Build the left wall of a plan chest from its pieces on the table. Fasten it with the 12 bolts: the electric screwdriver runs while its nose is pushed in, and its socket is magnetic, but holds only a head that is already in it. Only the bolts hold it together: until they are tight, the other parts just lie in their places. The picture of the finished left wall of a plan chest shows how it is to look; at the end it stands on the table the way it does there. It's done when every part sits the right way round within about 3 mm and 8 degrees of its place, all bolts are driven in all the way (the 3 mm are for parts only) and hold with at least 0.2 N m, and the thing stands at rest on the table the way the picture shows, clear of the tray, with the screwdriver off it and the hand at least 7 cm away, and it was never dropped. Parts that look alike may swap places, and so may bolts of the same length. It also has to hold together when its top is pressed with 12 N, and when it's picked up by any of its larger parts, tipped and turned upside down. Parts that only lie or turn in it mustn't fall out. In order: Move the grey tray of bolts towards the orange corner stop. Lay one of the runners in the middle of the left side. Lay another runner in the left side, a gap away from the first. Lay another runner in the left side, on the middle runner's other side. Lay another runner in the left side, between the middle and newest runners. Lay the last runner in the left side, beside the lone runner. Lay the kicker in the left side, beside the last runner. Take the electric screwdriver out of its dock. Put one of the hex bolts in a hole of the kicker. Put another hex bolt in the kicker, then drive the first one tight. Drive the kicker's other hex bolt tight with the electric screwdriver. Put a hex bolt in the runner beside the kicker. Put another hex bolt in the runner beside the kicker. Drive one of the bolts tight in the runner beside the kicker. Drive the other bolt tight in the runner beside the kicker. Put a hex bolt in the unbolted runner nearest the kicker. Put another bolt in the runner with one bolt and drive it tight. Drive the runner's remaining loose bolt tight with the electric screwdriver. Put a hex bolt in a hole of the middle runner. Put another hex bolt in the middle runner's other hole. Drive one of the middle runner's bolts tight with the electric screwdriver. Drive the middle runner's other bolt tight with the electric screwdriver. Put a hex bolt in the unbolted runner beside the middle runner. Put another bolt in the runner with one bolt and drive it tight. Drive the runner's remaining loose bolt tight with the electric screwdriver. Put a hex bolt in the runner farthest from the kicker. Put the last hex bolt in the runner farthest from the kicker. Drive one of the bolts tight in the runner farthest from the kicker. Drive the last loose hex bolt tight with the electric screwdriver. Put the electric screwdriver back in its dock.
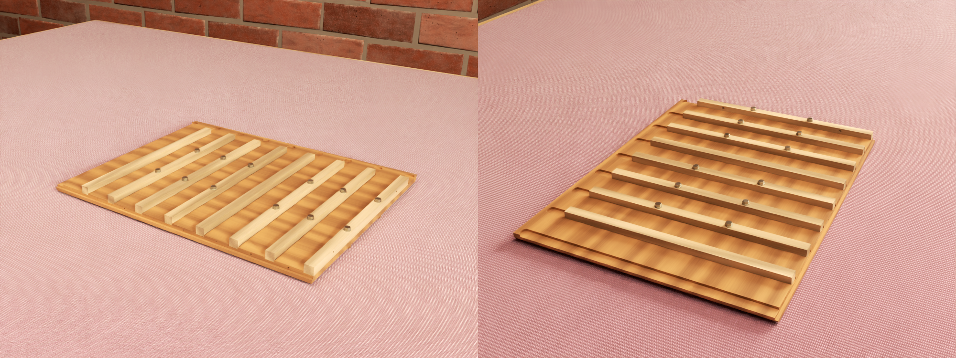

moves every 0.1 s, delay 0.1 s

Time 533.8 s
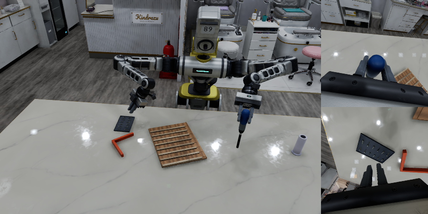C534 R455708544445584502539528412014e439655598 L593663465471553420406500534034e669633548

R492521508484523511500
R493521507485519510500
R495521507486516509500
R496520505490512507500
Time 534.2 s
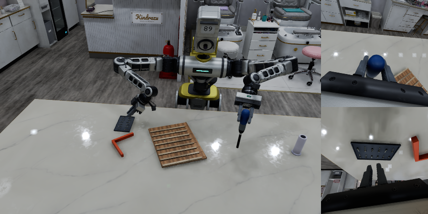C534 R452718548433574503506509401014e440659595 L593663465471553420406500534034e669633548

R497518503493508504500
R498515502496504502500
R500511501
R500507500
